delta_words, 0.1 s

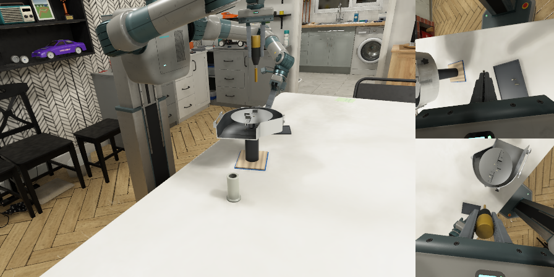R 179 173 1153, 1 100 1, -100 0 10, 36. L 241 458 1246, -40 82 -41, 24 53 81, 2. Base. Camera 563, -3 42 91, 100 8 0

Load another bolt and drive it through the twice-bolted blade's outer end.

R up 1 tipaway 0 close 10 L left 1 up 20 near 7 tipnear 1 ccw 11 tipleft 13 close 2 B500500500
